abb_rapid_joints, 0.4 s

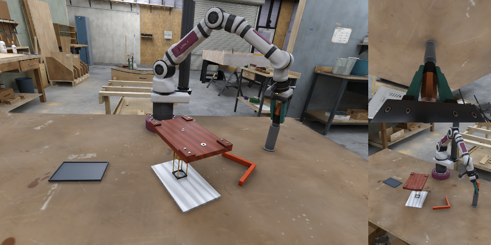R joints -54 41 81 8 60 -94, 236 457 147, -17 31 -94, -88 -47 1, 29. Camera 910 -54 407, -91 16 -38, 15 99 7
MoveAbsJ [-54.0,40.9,81.0,7.9,60.2,-94.0], vmax, fine, tool0;
g_MoveTo 29.2;

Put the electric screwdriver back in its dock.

MoveAbsJ [-53.9,41.0,81.0,8.0,60.1,-94.1], vmax, fine, tool0;
g_MoveTo 48.2;
